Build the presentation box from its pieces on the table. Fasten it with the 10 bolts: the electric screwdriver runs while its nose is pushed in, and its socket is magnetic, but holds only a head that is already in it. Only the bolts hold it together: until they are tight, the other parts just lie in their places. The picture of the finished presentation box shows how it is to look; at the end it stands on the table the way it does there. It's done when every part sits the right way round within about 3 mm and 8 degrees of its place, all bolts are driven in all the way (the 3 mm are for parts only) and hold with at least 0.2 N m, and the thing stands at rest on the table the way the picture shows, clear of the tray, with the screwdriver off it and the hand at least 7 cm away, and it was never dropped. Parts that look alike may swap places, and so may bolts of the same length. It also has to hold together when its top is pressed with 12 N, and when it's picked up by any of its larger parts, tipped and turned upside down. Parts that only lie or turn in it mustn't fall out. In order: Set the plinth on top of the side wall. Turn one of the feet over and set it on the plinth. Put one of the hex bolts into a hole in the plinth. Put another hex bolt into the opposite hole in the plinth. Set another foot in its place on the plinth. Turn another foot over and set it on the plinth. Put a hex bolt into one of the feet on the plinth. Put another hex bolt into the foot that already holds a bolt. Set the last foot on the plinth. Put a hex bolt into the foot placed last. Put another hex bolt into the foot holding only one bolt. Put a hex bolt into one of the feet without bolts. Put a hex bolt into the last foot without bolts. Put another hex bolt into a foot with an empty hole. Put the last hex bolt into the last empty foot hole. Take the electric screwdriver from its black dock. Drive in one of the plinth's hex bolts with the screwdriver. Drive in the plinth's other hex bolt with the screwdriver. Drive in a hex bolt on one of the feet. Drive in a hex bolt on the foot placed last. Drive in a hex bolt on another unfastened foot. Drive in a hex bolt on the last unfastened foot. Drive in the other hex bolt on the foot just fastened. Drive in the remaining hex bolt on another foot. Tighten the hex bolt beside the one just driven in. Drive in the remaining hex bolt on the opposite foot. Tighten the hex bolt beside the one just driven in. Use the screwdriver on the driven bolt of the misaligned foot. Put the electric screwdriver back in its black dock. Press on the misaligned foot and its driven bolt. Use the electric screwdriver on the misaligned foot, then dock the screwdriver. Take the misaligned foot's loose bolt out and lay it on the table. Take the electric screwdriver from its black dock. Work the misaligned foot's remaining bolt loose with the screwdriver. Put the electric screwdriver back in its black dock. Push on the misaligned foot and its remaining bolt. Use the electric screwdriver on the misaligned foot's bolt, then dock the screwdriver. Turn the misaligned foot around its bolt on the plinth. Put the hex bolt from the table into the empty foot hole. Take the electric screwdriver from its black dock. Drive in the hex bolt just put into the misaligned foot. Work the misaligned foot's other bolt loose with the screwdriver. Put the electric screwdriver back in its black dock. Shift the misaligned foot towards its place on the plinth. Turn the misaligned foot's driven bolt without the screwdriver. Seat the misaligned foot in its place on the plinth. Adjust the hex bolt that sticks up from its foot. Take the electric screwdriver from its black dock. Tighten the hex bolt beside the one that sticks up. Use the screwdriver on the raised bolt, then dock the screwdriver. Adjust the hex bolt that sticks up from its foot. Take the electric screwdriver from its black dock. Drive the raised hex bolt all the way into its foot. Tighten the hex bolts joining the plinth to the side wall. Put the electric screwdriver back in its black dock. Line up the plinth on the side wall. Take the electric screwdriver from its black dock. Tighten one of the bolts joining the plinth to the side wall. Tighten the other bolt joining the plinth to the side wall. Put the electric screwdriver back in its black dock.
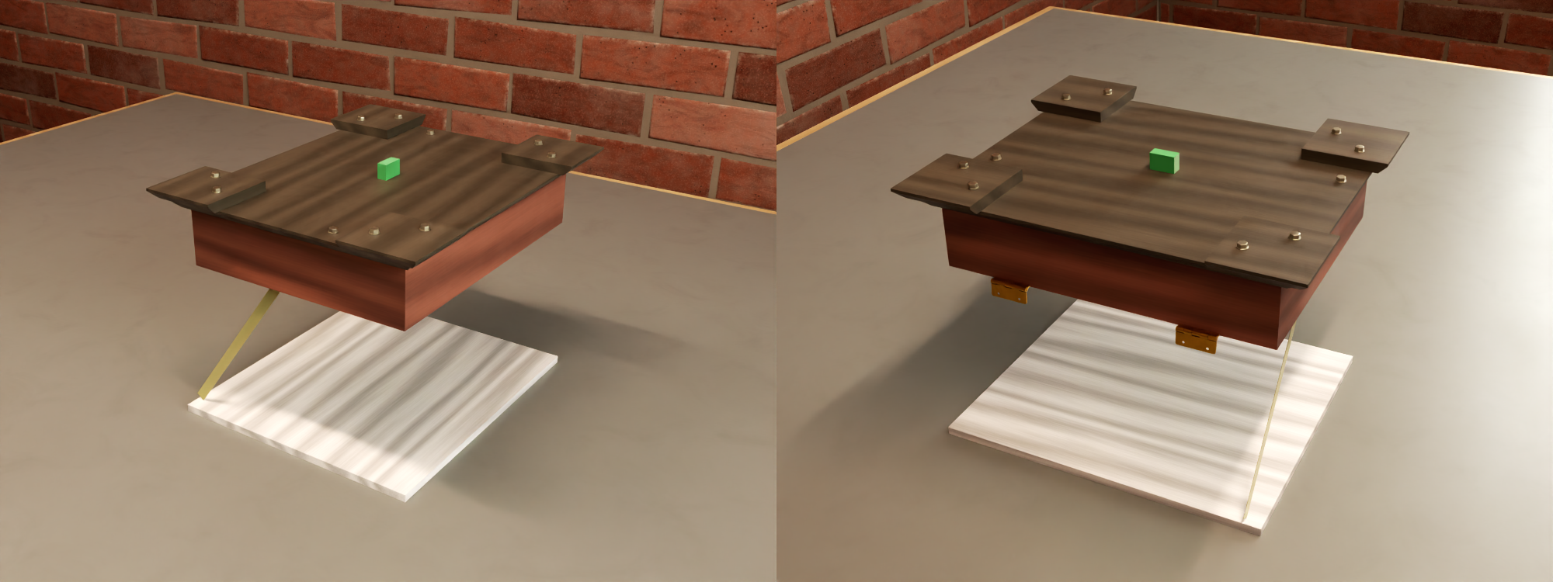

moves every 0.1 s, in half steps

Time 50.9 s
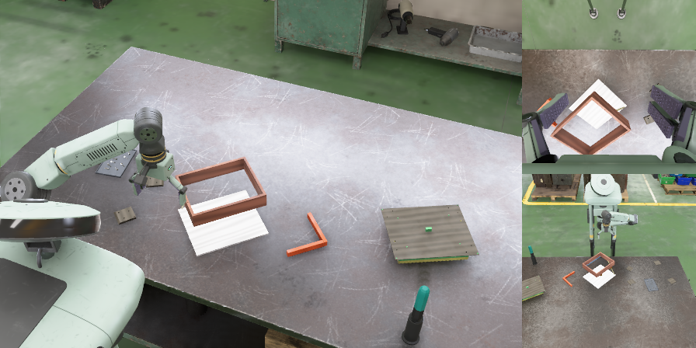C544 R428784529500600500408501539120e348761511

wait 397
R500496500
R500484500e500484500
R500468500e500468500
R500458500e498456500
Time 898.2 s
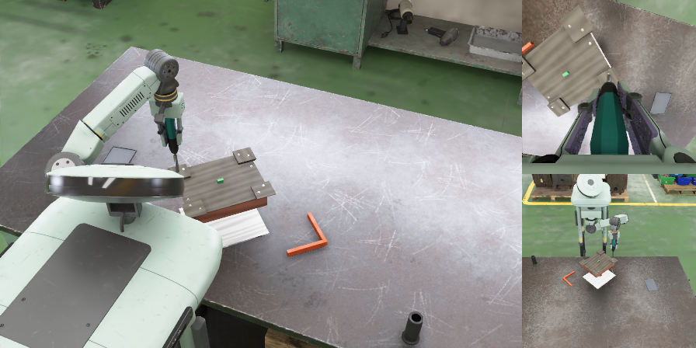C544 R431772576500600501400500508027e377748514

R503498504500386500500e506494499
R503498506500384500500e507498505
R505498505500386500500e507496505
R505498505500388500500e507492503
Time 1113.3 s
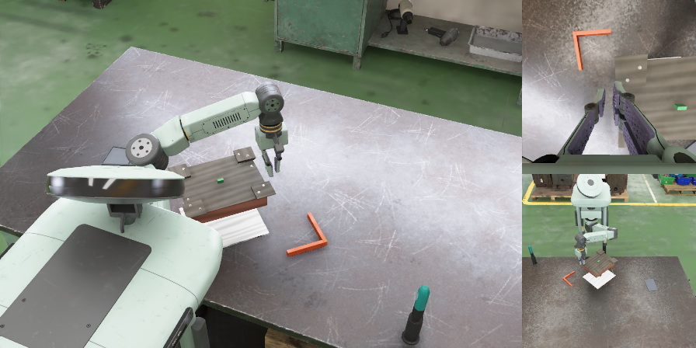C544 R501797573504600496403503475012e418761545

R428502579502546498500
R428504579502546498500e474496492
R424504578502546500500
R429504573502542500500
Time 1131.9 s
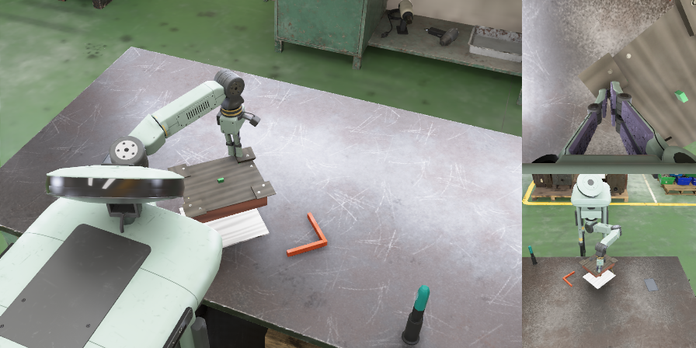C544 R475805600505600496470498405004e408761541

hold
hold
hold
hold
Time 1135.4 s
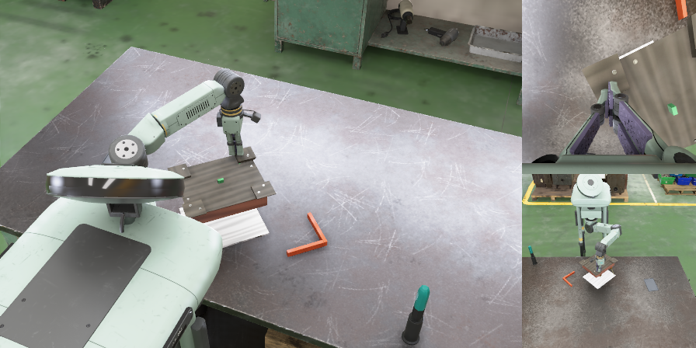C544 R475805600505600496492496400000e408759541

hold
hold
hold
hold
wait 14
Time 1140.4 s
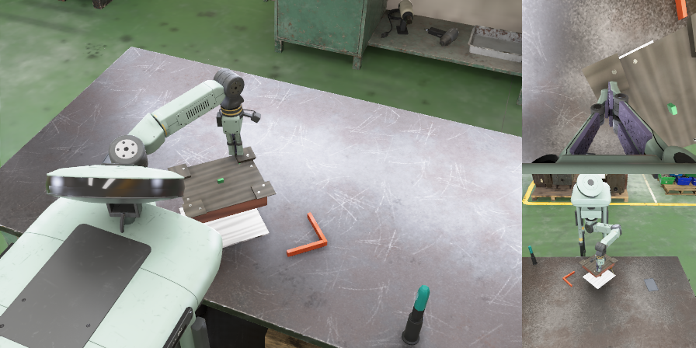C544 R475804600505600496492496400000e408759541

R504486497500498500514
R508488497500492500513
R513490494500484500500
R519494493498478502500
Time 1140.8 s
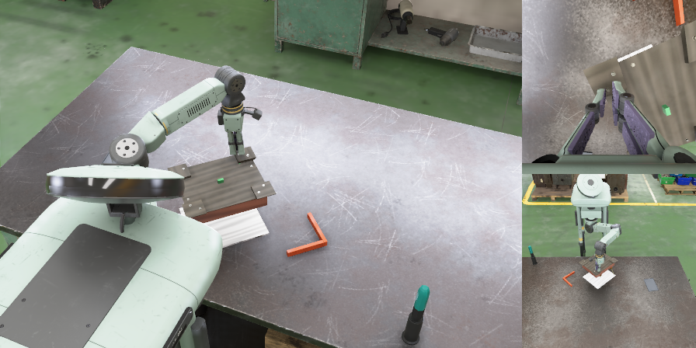C544 R476802599505600496496496400010e409758540

R525496490498474502500
R525498490498472502500
R523498490500474500500
R517498493500482500500
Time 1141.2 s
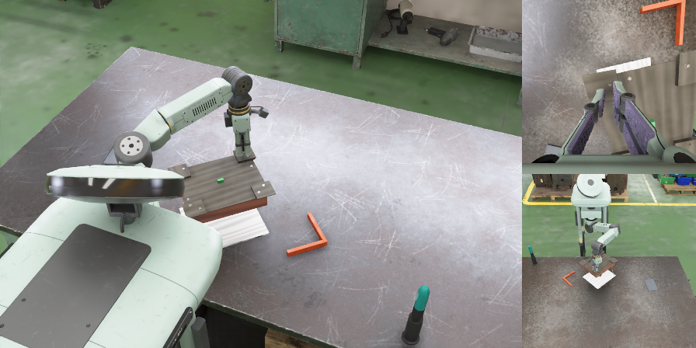C544 R481801597504600496516496401013e412756541

R510500496500490500500
R504500499
R500500500500498500500
R500500500
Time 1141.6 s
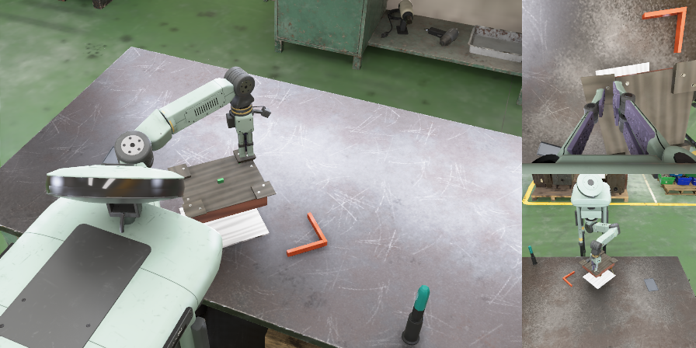C544 R482801596504600496521496402013e412756541

hold
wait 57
R500502500
R500504500
R498508502
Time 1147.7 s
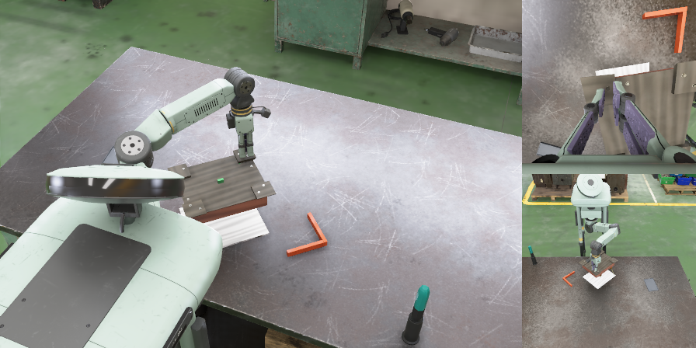C544 R482802596504600496521496402013e412756541

R498510502
R498510502
R500508500
R500506500
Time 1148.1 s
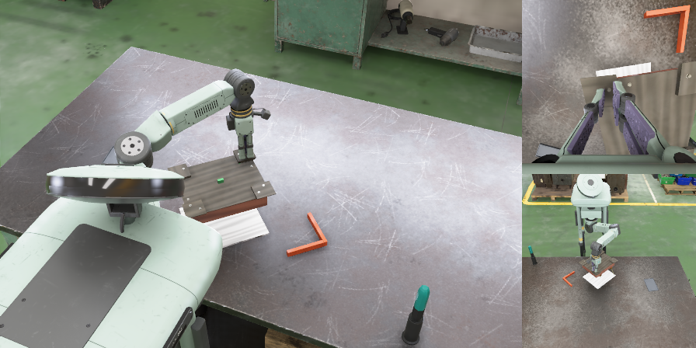C544 R482804597504600496521496402013e412757541

R500506500
R500504500
hold
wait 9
R500500500500500500487
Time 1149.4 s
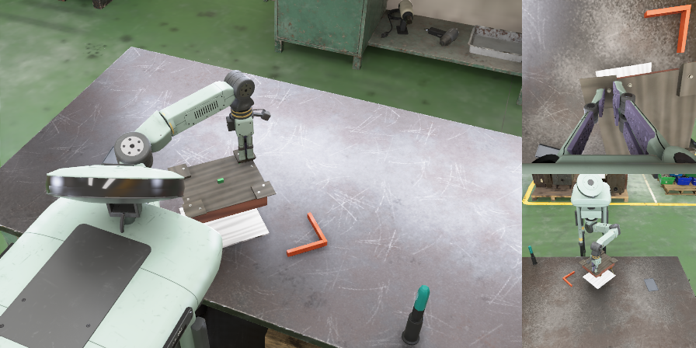C544 R482804597504600496521496402013e412757541

hold
hold
hold
hold
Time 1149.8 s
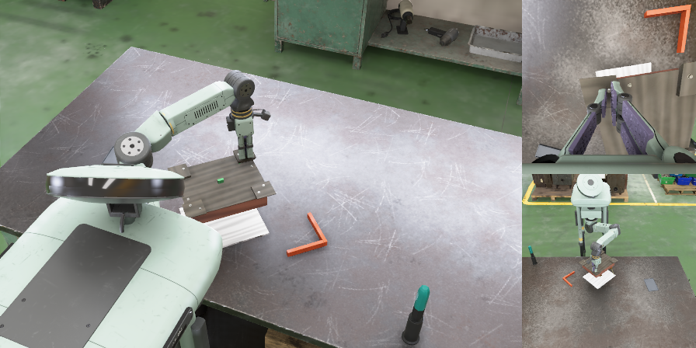C544 R482804597504600496521496402006e412757541

hold
hold
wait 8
R500498500
R500496500
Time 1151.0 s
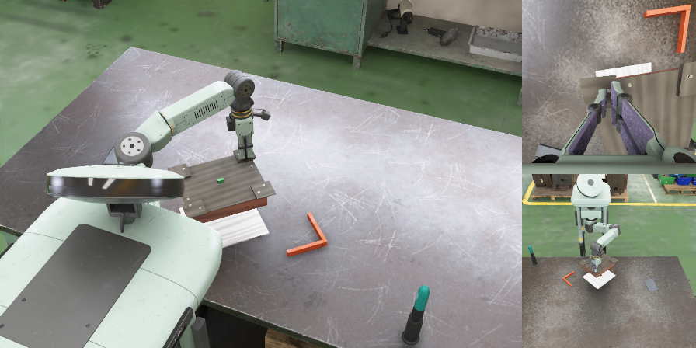C544 R482804597504600496521496402006e412757541

hold
hold
hold
hold
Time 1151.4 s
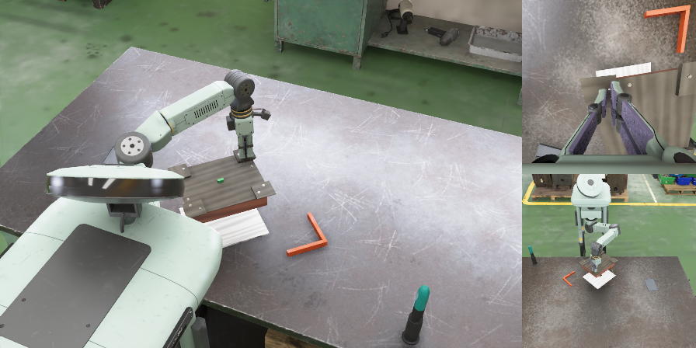C544 R482804597504600496521496402005e412757541

hold
hold
hold
hold
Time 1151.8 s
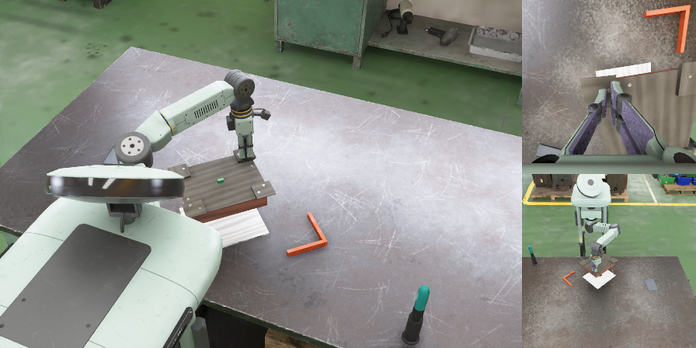C544 R482804597504600496521496402005e412757541

hold
hold
hold
R500500502
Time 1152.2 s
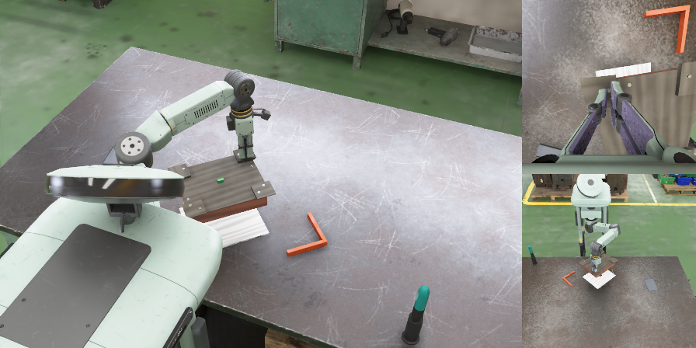C544 R482804597504600496521495402005e412757541

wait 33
R500498502
hold
R500496502
R500494502
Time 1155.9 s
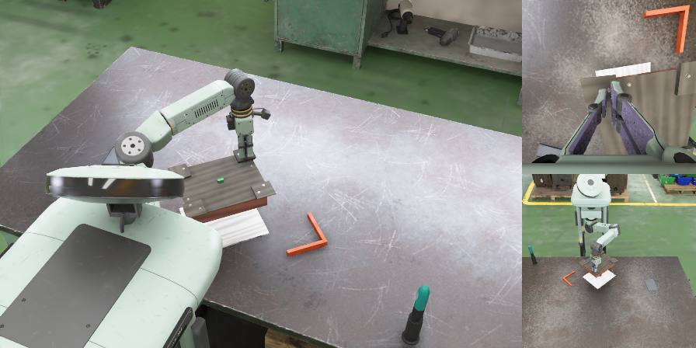C544 R482803597504600496521495402005e412757541

hold
hold
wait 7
R500500500
R500500498
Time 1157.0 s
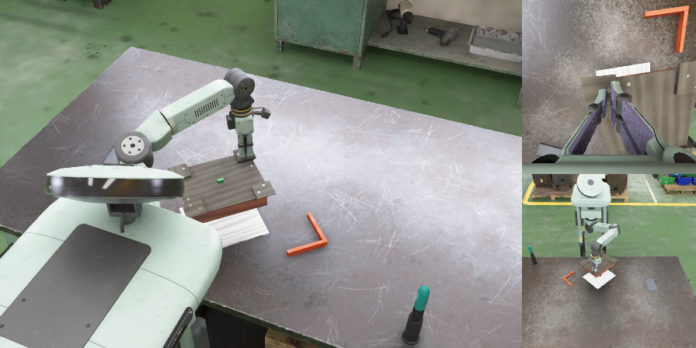C544 R482803597504600496521495402005e412756541

hold
R499500496
R497500496
R497500494
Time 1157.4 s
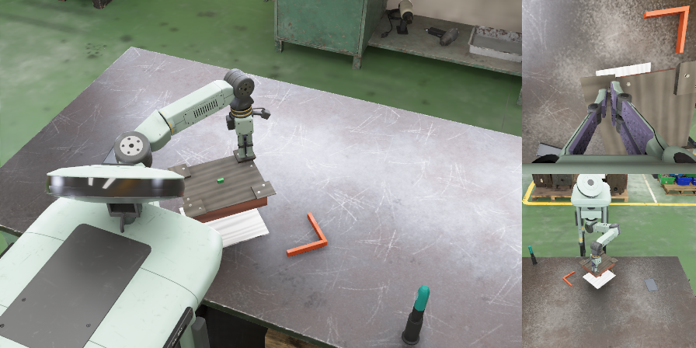C544 R482803596505600497521496402005e411756541

R500500500
hold
hold
hold
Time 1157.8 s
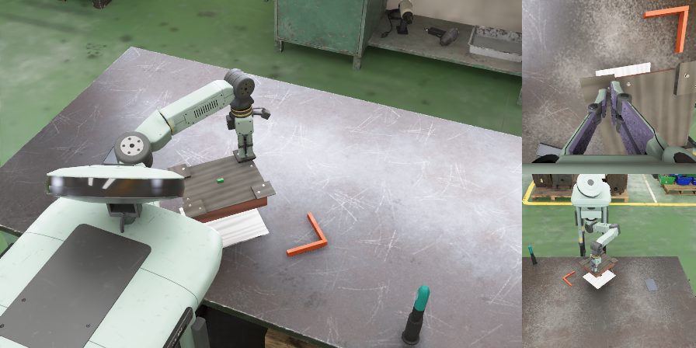C544 R482803596504600496521496402005e412756541

hold
hold
hold
hold
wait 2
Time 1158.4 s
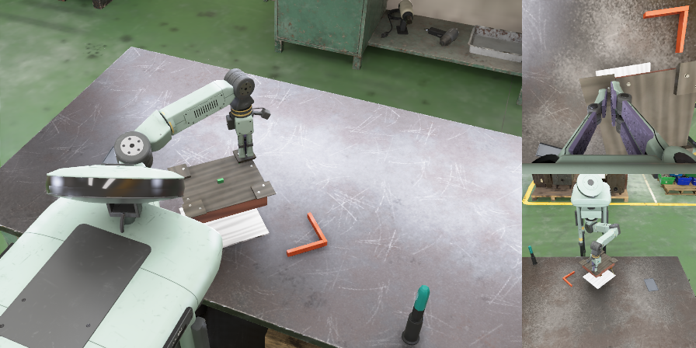C544 R482803597504600496521496402005e412756541

hold
hold
hold
hold
hold
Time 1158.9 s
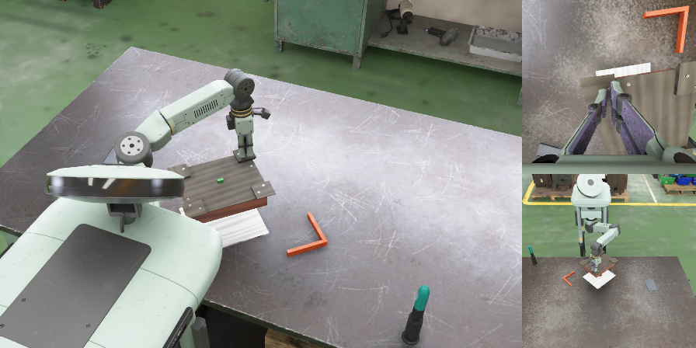C544 R482803597504600497521496402005e412756541

hold
hold
hold
hold
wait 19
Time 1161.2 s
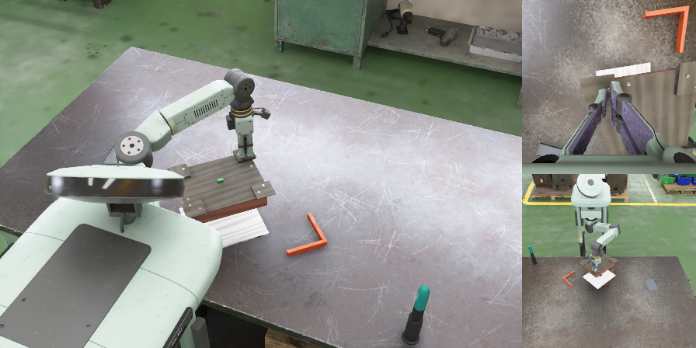C544 R482803597504600497521496402005e412756541

hold
hold
hold
hold
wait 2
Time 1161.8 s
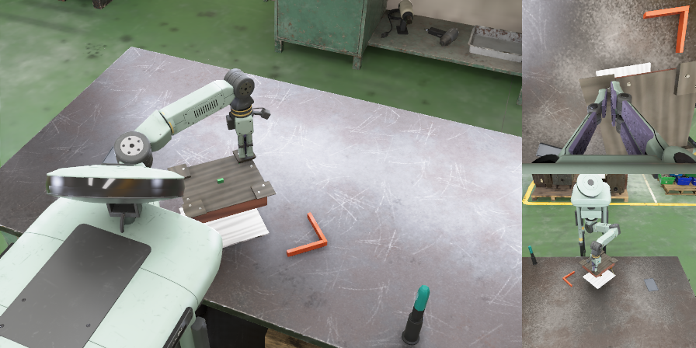C544 R482803597504600497521496402005e412756541

hold
hold
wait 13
R500498500
R500496500
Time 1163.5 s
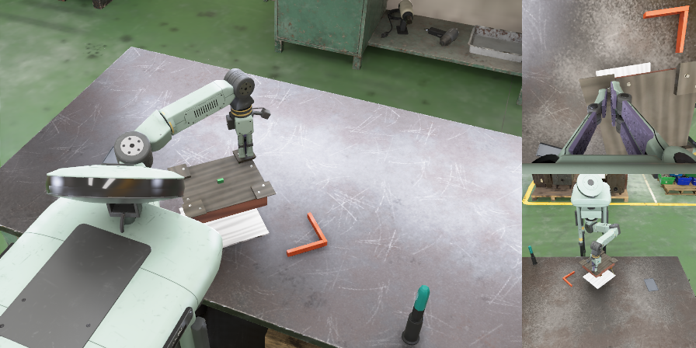C544 R482803597504600496521496402005e412756541

R500492500
R500492500
R500492500
R500492500
